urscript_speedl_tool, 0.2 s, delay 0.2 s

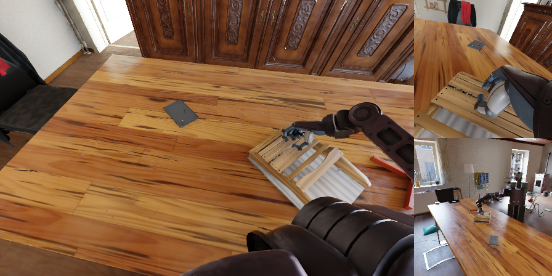R 266 485 335, -35 90 -27, -59 1 80, 6, tips 14 26 90, 15 53 91, 5 36 62, -8 34 55, -18 33 50. Base. Head -24 53. Camera 578, 0 80 60, 100 0 0

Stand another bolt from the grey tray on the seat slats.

speedl(in_tool([0.048, -0.003, -0.095, 0.00, 0.00, 0.00]), a=5)
rq_move(237)
set_thumb([0.000, 0.000, 0.000])
set_index([0.000, 0.000, 0.000])
set_middle([0.000, 0.000, 0.000])
set_ring([0.000, 0.000, 0.000])
set_little([0.000, 0.000, 0.000])
set_base([0.000, 0.000, 0.00])
set_head([0.00, 0.00])
